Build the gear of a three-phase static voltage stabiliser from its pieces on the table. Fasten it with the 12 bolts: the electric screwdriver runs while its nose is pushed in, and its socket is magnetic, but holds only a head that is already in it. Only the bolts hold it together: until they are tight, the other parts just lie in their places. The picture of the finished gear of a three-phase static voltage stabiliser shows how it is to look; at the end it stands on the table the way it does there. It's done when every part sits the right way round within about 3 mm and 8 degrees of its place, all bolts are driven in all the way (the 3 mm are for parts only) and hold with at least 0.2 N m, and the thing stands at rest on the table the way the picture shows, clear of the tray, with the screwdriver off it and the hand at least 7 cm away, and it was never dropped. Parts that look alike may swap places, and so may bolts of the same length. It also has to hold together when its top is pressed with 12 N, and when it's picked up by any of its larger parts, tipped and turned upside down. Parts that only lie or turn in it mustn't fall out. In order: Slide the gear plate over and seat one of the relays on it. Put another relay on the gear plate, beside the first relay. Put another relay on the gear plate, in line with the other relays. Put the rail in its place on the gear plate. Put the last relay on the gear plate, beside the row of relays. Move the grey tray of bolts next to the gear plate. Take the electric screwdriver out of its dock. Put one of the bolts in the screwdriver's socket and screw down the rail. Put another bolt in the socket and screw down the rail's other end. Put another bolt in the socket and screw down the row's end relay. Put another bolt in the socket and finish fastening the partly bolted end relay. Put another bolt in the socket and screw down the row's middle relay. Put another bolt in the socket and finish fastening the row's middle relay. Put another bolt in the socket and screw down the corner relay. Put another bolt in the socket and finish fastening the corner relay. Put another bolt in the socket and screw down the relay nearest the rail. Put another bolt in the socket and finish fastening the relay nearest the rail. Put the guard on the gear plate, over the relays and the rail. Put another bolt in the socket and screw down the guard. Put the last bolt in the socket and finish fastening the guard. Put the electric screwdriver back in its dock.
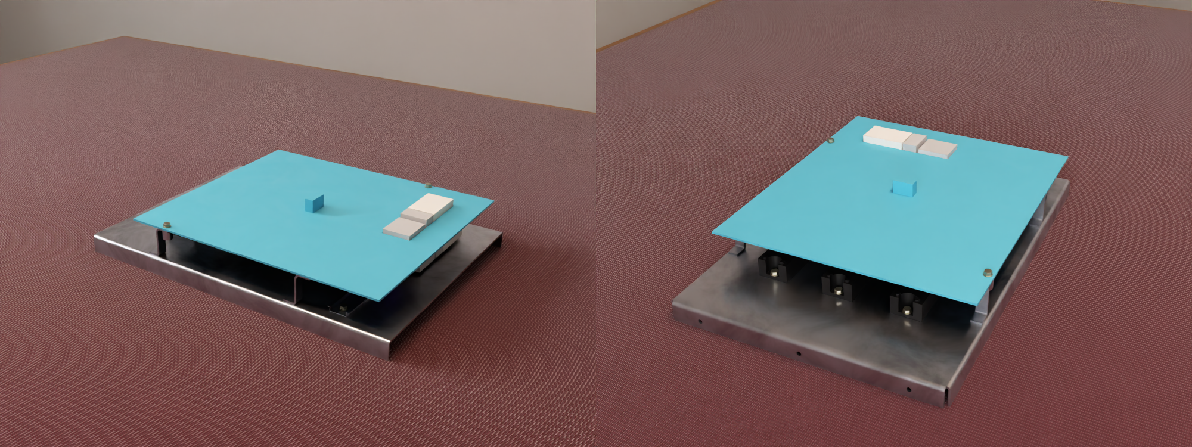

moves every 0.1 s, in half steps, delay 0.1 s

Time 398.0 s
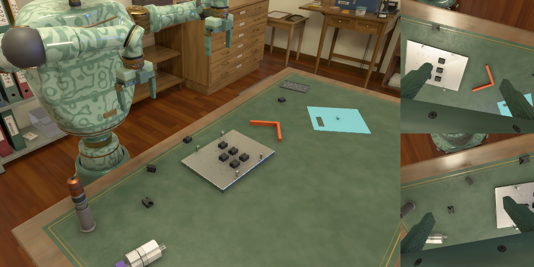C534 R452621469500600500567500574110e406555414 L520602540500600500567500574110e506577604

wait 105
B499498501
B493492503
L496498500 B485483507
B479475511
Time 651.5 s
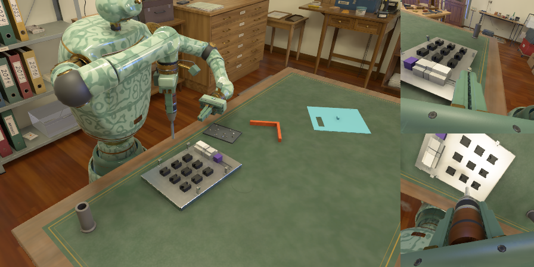C534 R480625471500600499492499400038e431583424 L501666516448519417415499553002e513635629

R545498590502522500500
R539498585500522498500
R535500585500522498500 L498498500
R539500587502522500500
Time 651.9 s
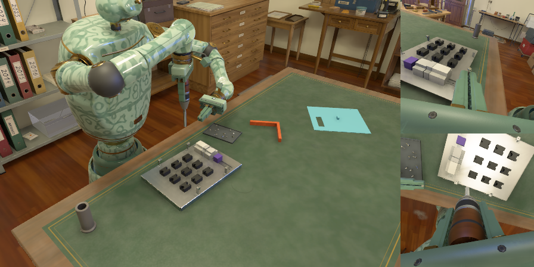C534 R490625490500600499475499403038e447582437 L501666516448520417415499553002e513635629

R541500590502522500500
R537498587502522498500
R530496577500520498500
R522498556500514500500
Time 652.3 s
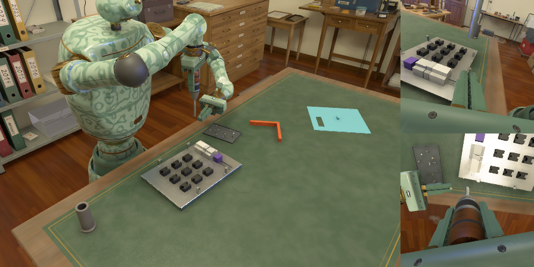C534 R498625509500600500460500409038e458582453 L501666516448520417415499553002e513635629

R513498535502508500500
R505498514
hold
hold
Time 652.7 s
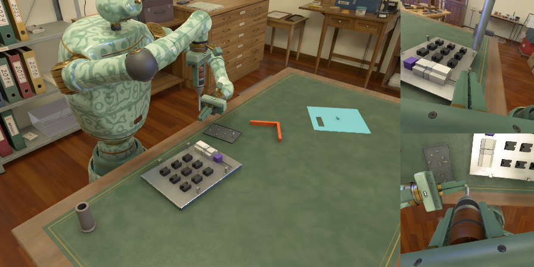C534 R501625515500600500455500411038e460583456 L501666516448520417415499553002e513635629

hold
hold
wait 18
L498494498494500504500
L496486496483500509500
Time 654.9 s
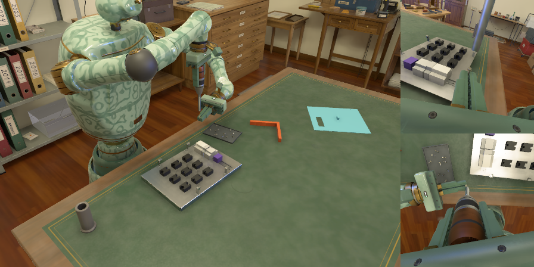C534 R501625515500600500455500411038e460583456 L501666516448519417415499553002e513635629

L496478496477500512500
L496472496475500516500
L498474498477500514500
L498478498483500509500
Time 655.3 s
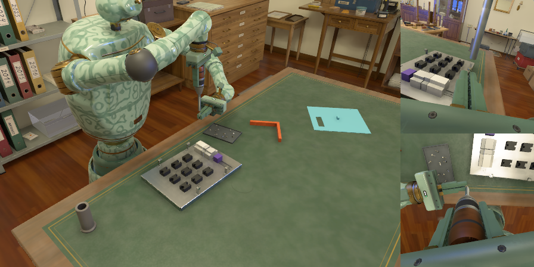C534 R501625515500600500455500411038e460583456 L501661515447500415415499553002e509642628

L498484498492500505500
L498490498
L498492498
L496494498
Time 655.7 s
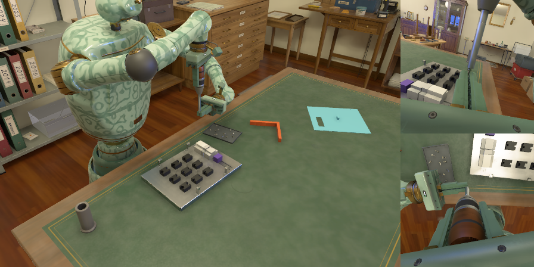C534 R501625515500600500455500411038e460582456 L501658514447493415415499553002e509643628

hold
L498498498502500498500
L498498498508500495500
R498498502500500500500 L500496500517500489500
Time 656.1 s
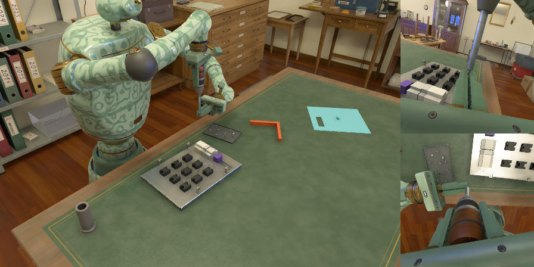C534 R501625515500600500455500411038e460582457 L501658514447495415415499553002e510642628

L502496504523500484500
L504496506527500484500
R498500502502518500500 L504498506521500488500
R500500502502550500500
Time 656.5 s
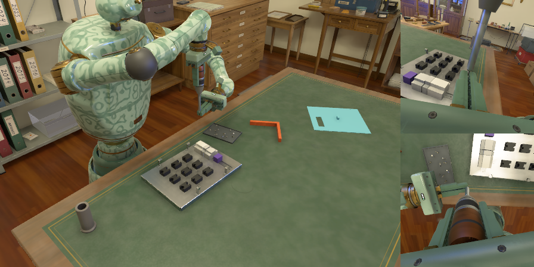C534 R501625515500600500453500412038e460582457 L501658515448517416415499553002e514632629

R498500504500570502500
R498498504500578502500
R498498504500580500500
R498498502502578500500
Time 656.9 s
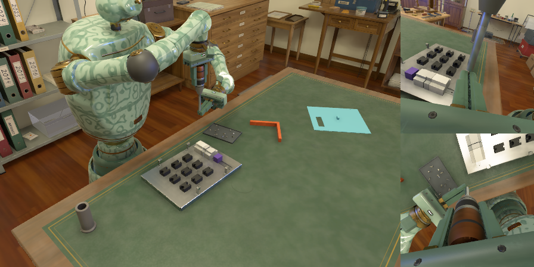C534 R501625516501600499414500448038e461585457 L501658515448519417415500553002e514632630

R498498502502576500500
R498498502502576502500e506524500
R498498502502558502500
R498498502502528502500
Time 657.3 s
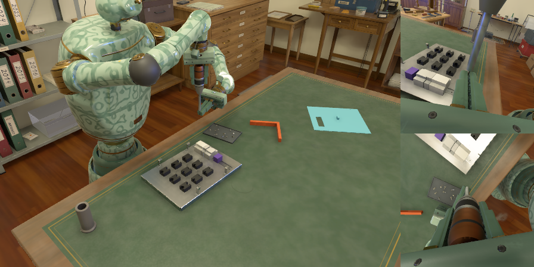C534 R501625516501600499400501503038e462588458 L501658515448519417415500553001e514632630

hold
hold
R496498502
hold
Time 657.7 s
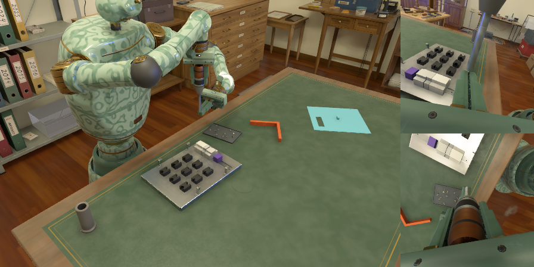C534 R501625516501600499401501510038e463589458 L501658515448519417415500553001e514632630

hold
hold
hold
hold
hold
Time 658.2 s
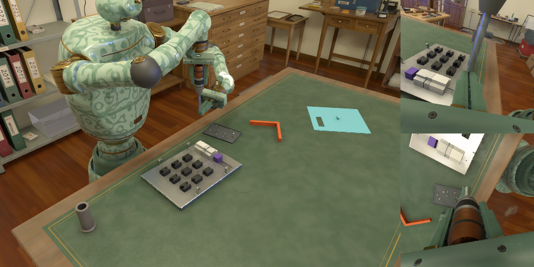C534 R501625516501600499401501510038e463589458 L501658515448519417415500553001e514632630

hold
hold
hold
hold
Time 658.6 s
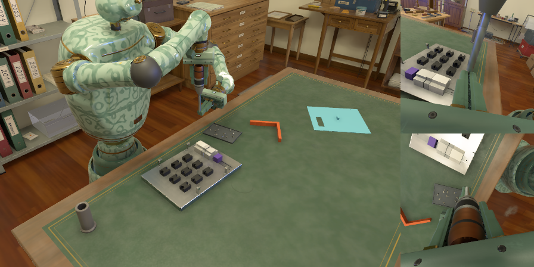C534 R501625516501600499401501510038e463589458 L501658515448519417415500553001e514632630

hold
hold
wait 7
L498498500500500500514
L498498500500500500509
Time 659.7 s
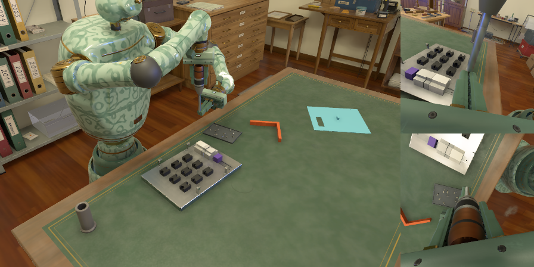C534 R501625516500600499401500510038e463589458 L501658515448519417415500553013e514632630

R498498502502500500500
hold
R500496500
L504500506
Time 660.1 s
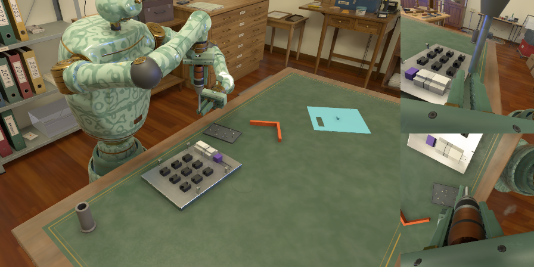C534 R501626516500600500401500510038e463589458 L501658515448519417415500553011e514632630

R498496500 L509502515
R498490502 L516506523e497490512
R498484502 L522510526502502498503
R496480500500492500500 L522514502507506493500
